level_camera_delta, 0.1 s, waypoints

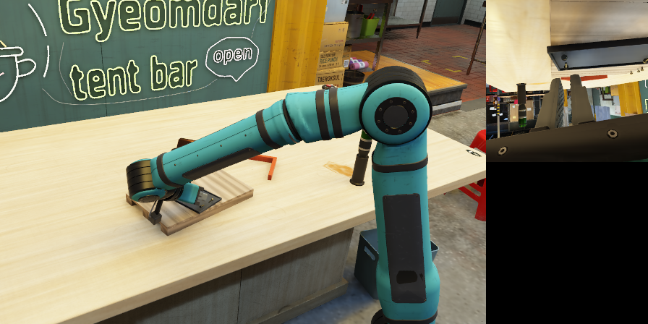R -72 654 1016, 50 57 66, -84 12 53, 10. Base. Camera 725, 3 47 88, 100 -7 0

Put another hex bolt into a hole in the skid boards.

R500514501 B500499500
